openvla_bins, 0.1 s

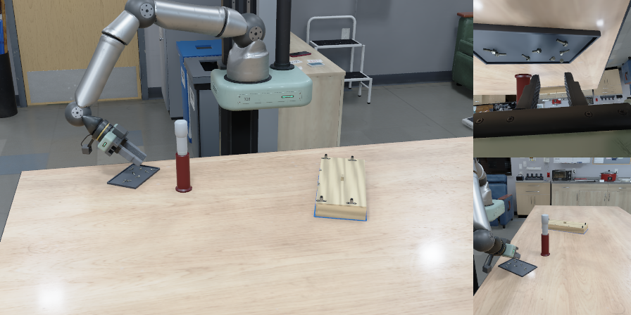R -290 4 1831, 79 60 15, 13 -39 91, 36. Base. Camera 771, 0 -92 -39

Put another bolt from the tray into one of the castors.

128 128 129 126 142 127 83 128 128 128
